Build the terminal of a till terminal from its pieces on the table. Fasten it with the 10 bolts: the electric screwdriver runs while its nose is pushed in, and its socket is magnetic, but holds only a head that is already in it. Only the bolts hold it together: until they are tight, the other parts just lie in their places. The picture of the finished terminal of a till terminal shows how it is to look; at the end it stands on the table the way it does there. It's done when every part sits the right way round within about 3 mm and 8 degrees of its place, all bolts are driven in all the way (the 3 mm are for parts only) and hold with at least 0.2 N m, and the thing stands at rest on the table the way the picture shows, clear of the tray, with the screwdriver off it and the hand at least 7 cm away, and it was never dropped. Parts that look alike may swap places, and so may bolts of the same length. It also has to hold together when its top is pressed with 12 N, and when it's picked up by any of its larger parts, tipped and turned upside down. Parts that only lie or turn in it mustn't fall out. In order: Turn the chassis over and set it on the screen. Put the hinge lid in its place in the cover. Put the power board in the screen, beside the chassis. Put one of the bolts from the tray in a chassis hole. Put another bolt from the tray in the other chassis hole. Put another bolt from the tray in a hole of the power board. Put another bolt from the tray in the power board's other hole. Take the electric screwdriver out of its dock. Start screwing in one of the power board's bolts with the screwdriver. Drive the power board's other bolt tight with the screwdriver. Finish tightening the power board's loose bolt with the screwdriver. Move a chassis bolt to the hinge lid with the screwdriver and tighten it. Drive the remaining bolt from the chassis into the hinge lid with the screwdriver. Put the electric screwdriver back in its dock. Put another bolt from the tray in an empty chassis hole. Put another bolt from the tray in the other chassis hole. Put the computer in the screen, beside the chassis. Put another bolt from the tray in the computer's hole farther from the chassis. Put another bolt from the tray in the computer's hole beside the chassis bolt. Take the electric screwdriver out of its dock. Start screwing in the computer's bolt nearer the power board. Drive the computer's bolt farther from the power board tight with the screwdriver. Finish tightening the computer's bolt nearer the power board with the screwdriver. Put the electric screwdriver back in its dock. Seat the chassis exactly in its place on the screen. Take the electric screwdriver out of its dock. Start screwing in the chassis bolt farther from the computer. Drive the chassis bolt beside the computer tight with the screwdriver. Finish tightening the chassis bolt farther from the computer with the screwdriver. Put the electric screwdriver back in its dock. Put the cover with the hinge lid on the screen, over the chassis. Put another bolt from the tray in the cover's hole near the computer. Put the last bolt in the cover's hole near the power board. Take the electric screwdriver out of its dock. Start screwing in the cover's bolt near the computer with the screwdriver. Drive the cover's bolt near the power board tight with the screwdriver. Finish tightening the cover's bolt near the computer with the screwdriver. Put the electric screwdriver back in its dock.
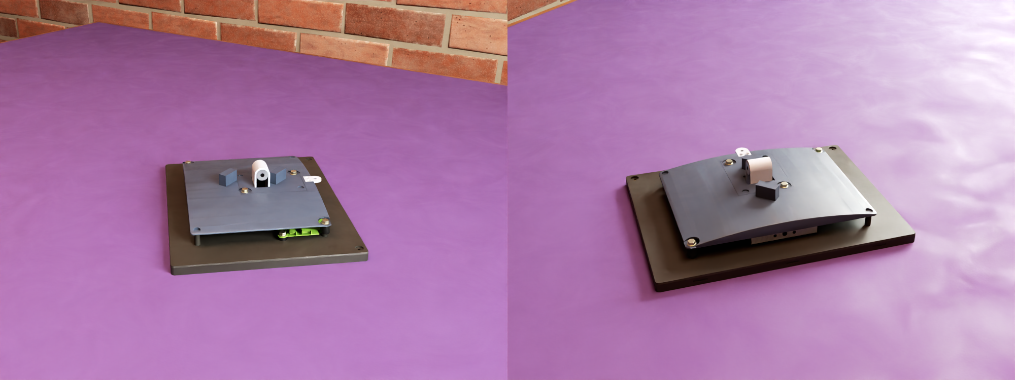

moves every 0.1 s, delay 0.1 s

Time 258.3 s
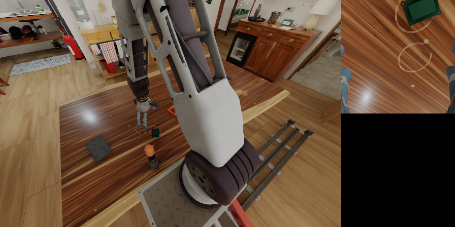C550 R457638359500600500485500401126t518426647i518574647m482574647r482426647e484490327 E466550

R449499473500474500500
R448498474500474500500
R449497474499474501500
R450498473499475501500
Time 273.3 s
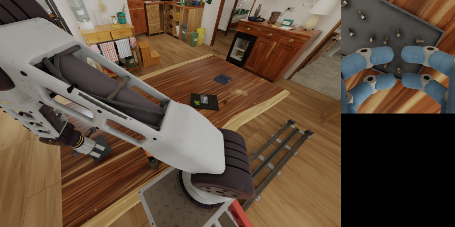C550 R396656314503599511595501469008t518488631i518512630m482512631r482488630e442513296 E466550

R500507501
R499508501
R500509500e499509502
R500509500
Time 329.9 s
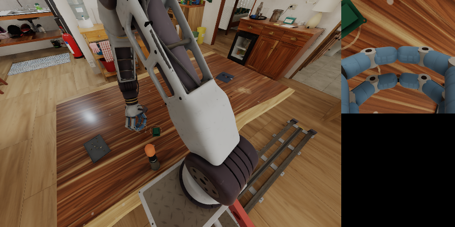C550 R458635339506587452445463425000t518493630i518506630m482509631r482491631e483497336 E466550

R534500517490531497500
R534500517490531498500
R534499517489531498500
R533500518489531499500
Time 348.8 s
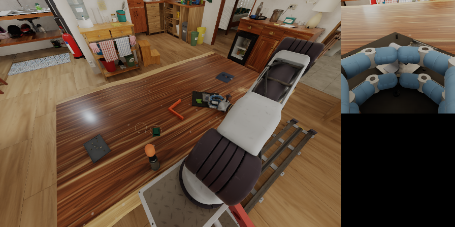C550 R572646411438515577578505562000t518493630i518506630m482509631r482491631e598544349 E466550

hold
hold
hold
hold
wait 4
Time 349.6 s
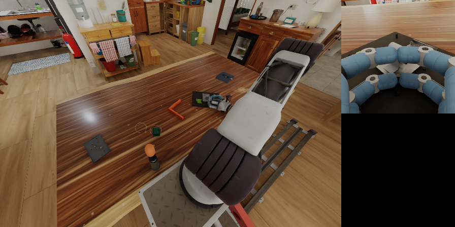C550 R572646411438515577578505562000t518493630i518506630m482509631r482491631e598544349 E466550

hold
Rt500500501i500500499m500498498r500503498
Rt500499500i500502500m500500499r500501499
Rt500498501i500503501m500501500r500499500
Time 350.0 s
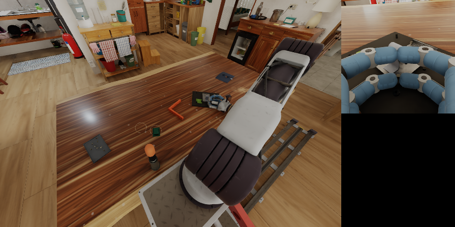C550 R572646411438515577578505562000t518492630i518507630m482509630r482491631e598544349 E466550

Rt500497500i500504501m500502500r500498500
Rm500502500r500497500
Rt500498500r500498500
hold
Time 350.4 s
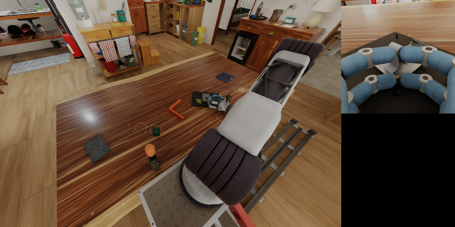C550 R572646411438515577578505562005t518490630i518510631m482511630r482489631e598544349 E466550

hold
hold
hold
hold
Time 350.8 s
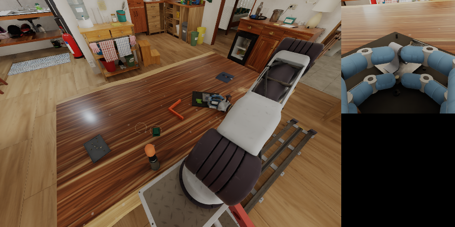C550 R572646411438515577578505562006t518489630i518511631m482511630r482489631e598544349 E466550

hold
hold
hold
R500498500
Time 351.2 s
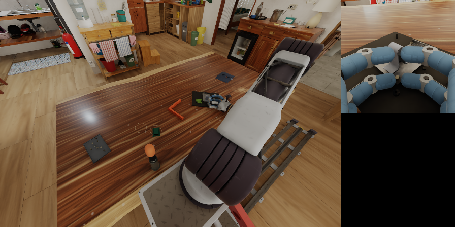C550 R572646411438515577578505562006t518489630i518511631m482511630r482489631e598544349 E466550

R501495499
R501492499
R500490500
R500490501
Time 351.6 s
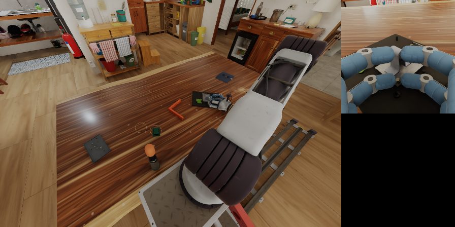C550 R572643411438516577578505562006t518489630i518511631m482511630r482489631e598541348 E466550

R500492500
R500494500e502494501
hold
R500499501
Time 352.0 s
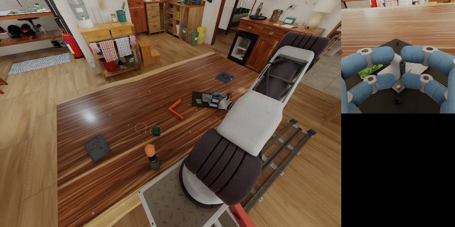C550 R572643412438515577578505562006t518489630i518511631m482511630r482489631e597541349 E466550

hold
hold
hold
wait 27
R500498500
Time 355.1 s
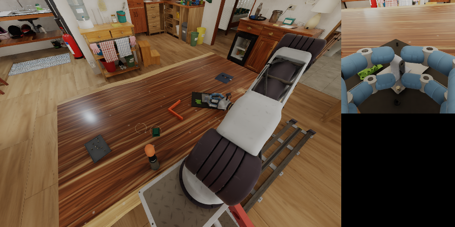C550 R572643412438515577578505562006t518489630i518511631m482511630r482489631e597541349 E466550

R499493499
R494488497i500501500m500501500
R482485493500498500500
R469485487499496499500
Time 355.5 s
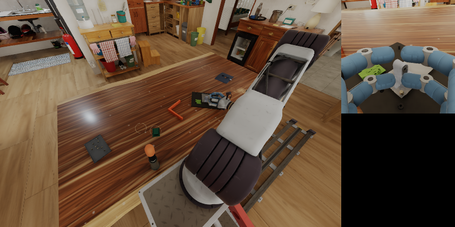C550 R568639411437516576578505563007t518489630i518511631m482512630r482489631e595537349 E466550

R458489482498491499500
R452492479498486498500
R451495477497479497500
R450496476496475496500
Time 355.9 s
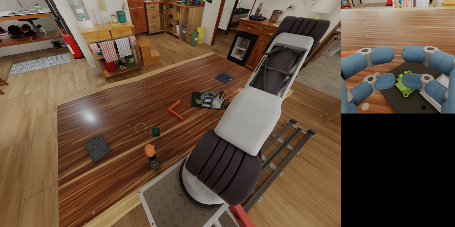C550 R549635402425520563565505576007t518489630i518512631m482512630r482489631e588530351 E466550

R448500477495472495500
R446502478495471494500
R449502478496470492500
R451500478497470492500
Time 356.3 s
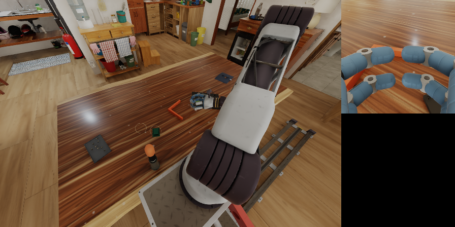C550 R527636391409530527530506595007t518489630i518512631m482512630r482489631e575524357 E466550

R450501477498471491500
R448501477499472491500
R447501477499473490500
R448500477500473490500
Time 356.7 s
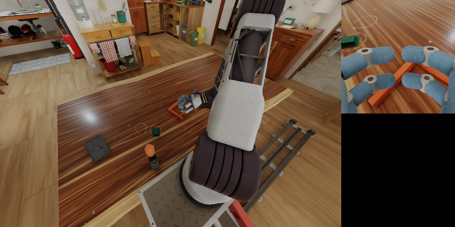C550 R509636382409541494496506600007t518489630i518512631m482512630r482489631e560520362 E466550

R448500477501473490500
R449500477502473489500
R449501476504474489500
R450501475505474490500
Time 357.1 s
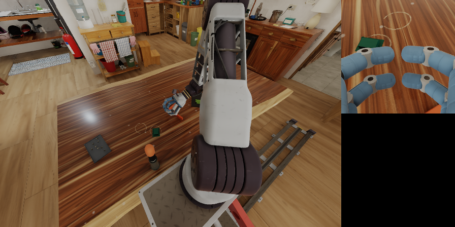C550 R488637371426555462459508591007t518489630i518512631m482512630r482489631e536515364 E466550

R450501473506475490500
R450500473507475490500
R450501473508475491500
R450502474508476492500
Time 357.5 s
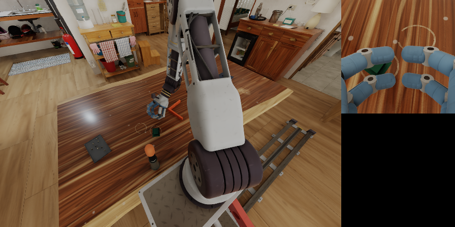C550 R465638358456570444427508568007t518489630i518512631m482512630r482489631e504508356 E466550

R452502474509476492500
R453502474510476493500
R453501476512477494500
R454500476512477495500
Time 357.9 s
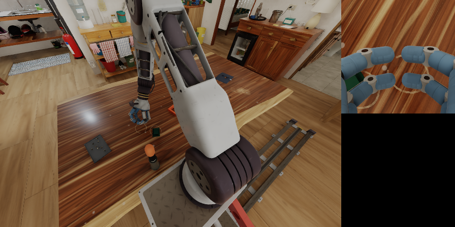C550 R448639349481580443411509544007t518489630i518512631m482512630r482489631e487506348 E466550

R454501477512477497500
R453503477513477498500
R453504476513477499500
R453503476514478500500
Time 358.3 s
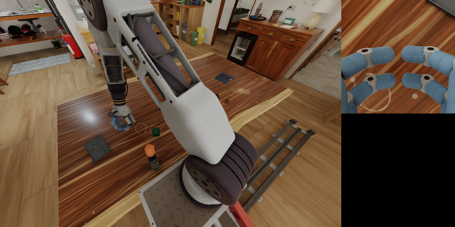C550 R429640340502590456401508513007t518489630i518512631m482512630r482489631e469505333 E466550

R454502477514478501500
R454500476513479502500
R453501477511482502500
R453502478509485502500
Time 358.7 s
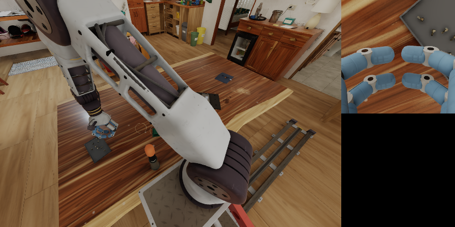C550 R407641330512597478402508481007t518489630i518512631m482512630r482489631e453508315 E466550

R452505479506490502500
R455509481503494502500
R465516486
R478519491501499501500
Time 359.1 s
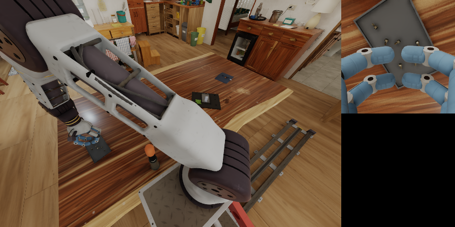C550 R389645322512598485405507471007t518489630i518512631m482512630r482489631e443516308 E466550

R489517496
R496511499
hold
hold
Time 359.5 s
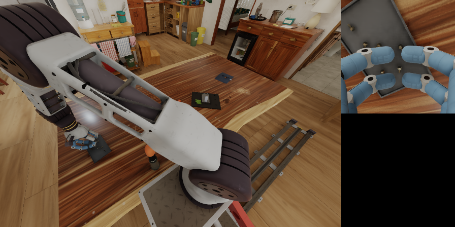C550 R386650321512598486405507471007t518489630i518512631m482512630r482489631e441520307 E466550

hold
hold
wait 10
R500500500499501500500
R500500500499501499500
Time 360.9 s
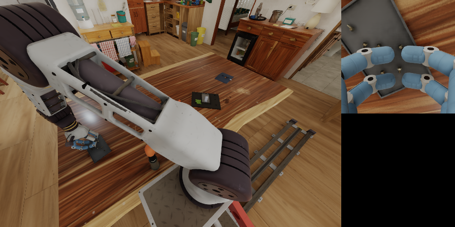C550 R387650321511598485404507471007t518489630i518512631m482512630r482489631e441520307 E466550

R500500500499501498500
hold
hold
hold
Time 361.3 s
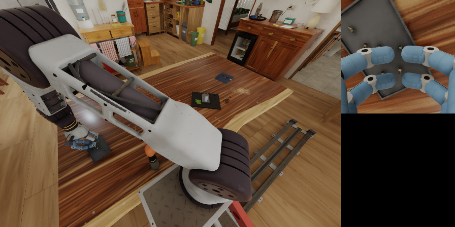C550 R387650321513598484404508472007t518489630i518512631m482512630r482489631e440521308 E466550

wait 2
R500501500
R500503500
R499506500
R499508500
R500509500
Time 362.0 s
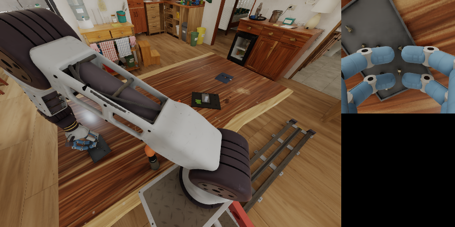C550 R386652321513598484404508472007t518489630i518512631m482512630r482489631e439522308 E466550

R501509500
R500507500
R500504500e502505502
hold
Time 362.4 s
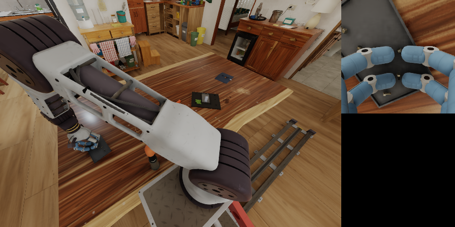C550 R386655321513598484404508472007t518489630i518512631m482512630r482489631e439524308 E466550

hold
hold
hold
hold
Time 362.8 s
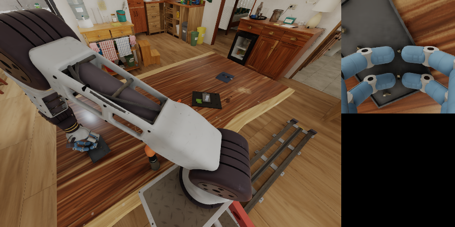C550 R387652320513598484404508472007t518489630i518512631m482512630r482489631e440522308 E466550

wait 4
R500500499500501500500
hold
R500500499499501499500
R500500500499501499500
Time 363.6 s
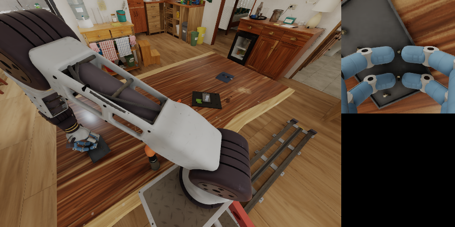C550 R387652320513598484404509473007t518489630i518512631m482512630r482489631e439522308 E466550

hold
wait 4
R500501500
R500502500
hold
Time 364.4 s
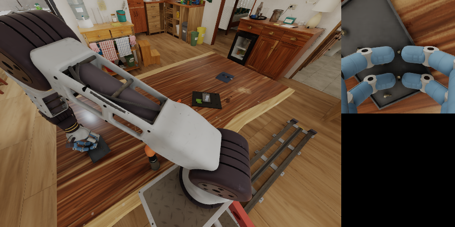C550 R387653320514598483404509474007t518489630i518512631m482512630r482489631e439523308 E466550

hold
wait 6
R500501500
R500502500
hold
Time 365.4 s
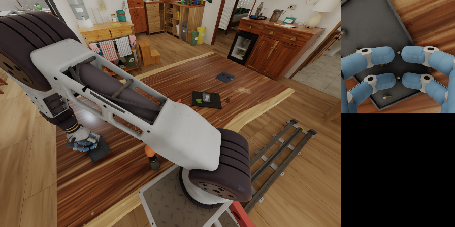C550 R387653320514598483404509474007t518489630i518512631m482512630r482489631e439523308 E466550

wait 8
Rt500501500i500499500m500499500r500501500
Rt500504500i500495500m500496500r500505500
Rt500505500m500495500
Ri500495500m500495500r500505500
Rt500504500i500496500m500500499r500501500
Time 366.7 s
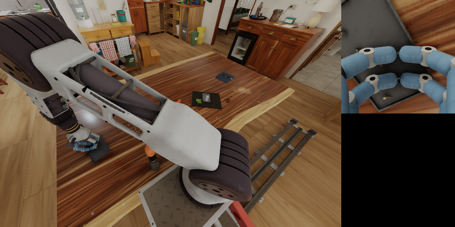C550 R387653320513598483404509474000t518493630i518508631m482509631r482492631e439523308 E466550

Rt500500499i500498498m500497498r500503498
Ri500497497m500496497r500504497
hold
hold
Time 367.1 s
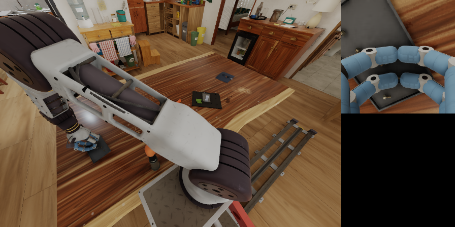C550 R387653320514598483404509474000t518493630i518506630m482510631r482492631e439523308 E466550

Ri500498499
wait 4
R500498500
R500496500
R500494500m500496498
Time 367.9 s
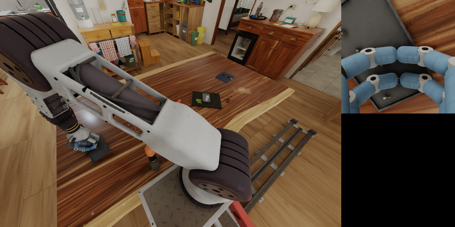C550 R387653320513598483404509474000t518492630i518506630m482510631r482492631e439522308 E466550

R500494500
R500496500
hold
hold
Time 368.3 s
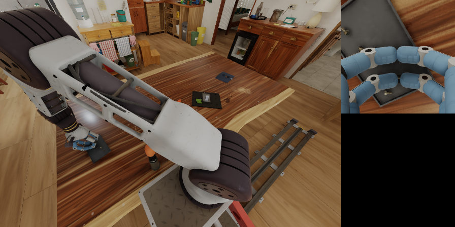C550 R387651320513598483404509474000t518492630i518506630m482510631r482492631e440521308 E466550

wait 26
R500497500
R500493500
R500489500
R499486500
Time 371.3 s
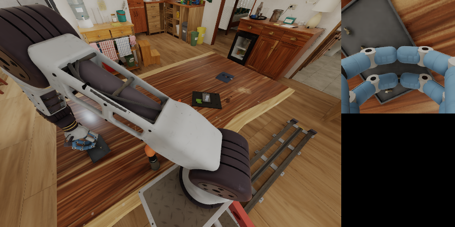C550 R387648320513598483404509474000t518492630i518506630m482510631r482492631e441520307 E466550

R500486500
R501489500
R501493501
hold
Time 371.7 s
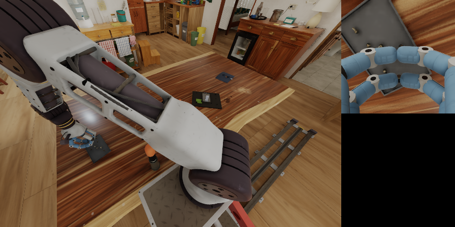C550 R387644320513598483404509474000t518492630i518506630m482510631r482492631e442517307 E466550

hold
R500500500
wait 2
B500497500
B500491500
B500483500
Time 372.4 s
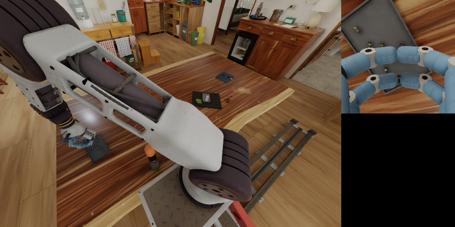C550 R387644320514598483404509474000t518492630i518506630m482510631r482492631e443517307 E466550

B499475500
B499467500
B500460501
B500453501
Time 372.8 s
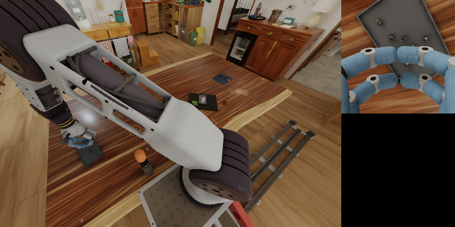C550 R387644320514598483404509474000t518492630i518506630m482510631r482492631e443517307 E466550

B499447501
B498442500
B498437500
B499433501
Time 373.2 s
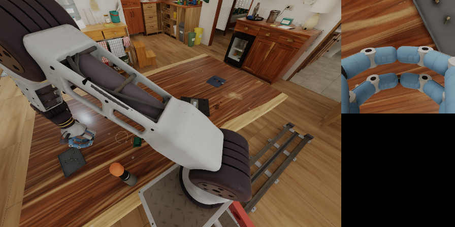C550 R387644320514598483404509474000t518492630i518506630m482510631r482492631e443517307 E466550

B499430501
B499428501
B499426501
B498425501
